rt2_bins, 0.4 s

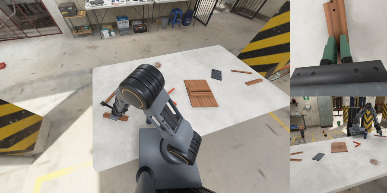R 294 390 64, 12 48 -87, 97 -22 1, 11. Base. Camera 11 164 733, 55 -2 -83, -3 -100 0

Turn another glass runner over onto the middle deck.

0 139 115 138 112 132 128 236 128 128 128
